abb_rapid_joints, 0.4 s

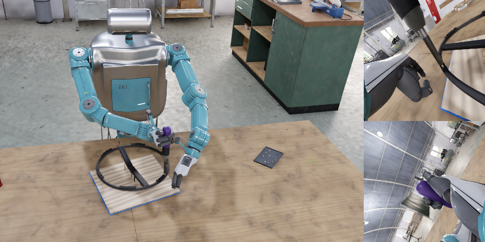R joints 74 -2 -74 56 118 38 42, 717 111 305, 46 80 38, 87 -48 -3, 0, tips 64 97 78, 21 30 79, 5 27 65. L joints 81 9 -61 28 88 -43 -27, 736 101 70, 5 -24 -97, -84 51 -17, 4, tips 18 -33 107, 18 -61 108, 7 -43 74. Torso joints 237. Base. Camera 1861 -202 1093, -82 23 -52, 24 97 5
T_ROB_R: MoveAbsJ [74.2,-1.9,-74.5,56.0,118.2,38.2,42.2], vmax, fine, tool0;
T_ROB_R: g_MoveTo 0.0;
T_ROB_R: Set_thumb [64.4,96.5,78.1];
T_ROB_R: Set_index [20.7,29.8,78.5];
T_ROB_R: Set_middle [5.0,27.3,64.6];
T_ROB_L: MoveAbsJ [80.7,9.4,-60.9,28.5,88.0,-43.4,-27.3], vmax, fine, tool0;
T_ROB_L: g_MoveTo 4.3;
T_ROB_L: Set_thumb [18.0,-32.7,106.6];
T_ROB_L: Set_index [18.3,-60.6,107.7];
T_ROB_L: Set_middle [6.6,-43.3,73.8];
Set_torso [236.8];
Set_base [0.0,0.0,0.0];

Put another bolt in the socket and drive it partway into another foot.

T_ROB_R: MoveAbsJ [74.4,-1.7,-74.1,56.7,119.2,38.0,40.9], vmax, fine, tool0;
T_ROB_R: Set_thumb [64.2,95.3,80.1];
T_ROB_R: Set_index [21.7,30.8,65.7];
T_ROB_R: Set_middle [5.7,32.8,57.2];
T_ROB_L: MoveAbsJ [80.6,9.5,-61.0,28.8,87.9,-43.4,-27.0], vmax, fine, tool0;
T_ROB_L: g_MoveTo 3.8;
T_ROB_L: Set_thumb [18.1,-32.8,106.7];
T_ROB_L: Set_index [18.3,-60.6,107.6];
T_ROB_L: Set_middle [6.6,-42.8,73.4];
